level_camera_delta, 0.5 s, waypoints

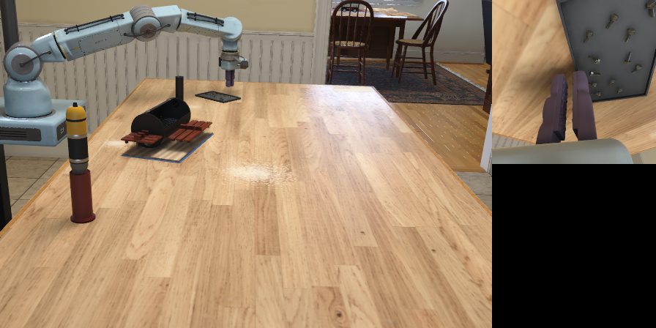R -48 437 2103, 0 100 0, -66 0 -75, 7. Base. Camera 488, 1 34 94, 100 -3 0

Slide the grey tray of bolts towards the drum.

R489535506500500500501
